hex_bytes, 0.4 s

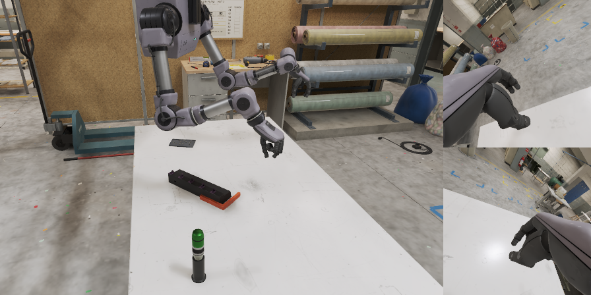R 187 520 978, 0 100 0, 97 0 -26, 4, tips 15 33 125, 22 60 125, 5 43 74, -11 40 66, -27 38 59. L 425 479 1585, -4 100 -2, -91 -4 -40, 62, tips 15 -8 125, 24 -85 126, 5 -85 125, -11 -40 66, -27 -38 59. Base. Camera 831, 1 45 89, 100 -2 0

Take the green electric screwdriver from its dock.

800800800800800800F578008008008008008008008008008008008008008008008008008008008008005B48008008008008008008008008008008008008008008007286815D8
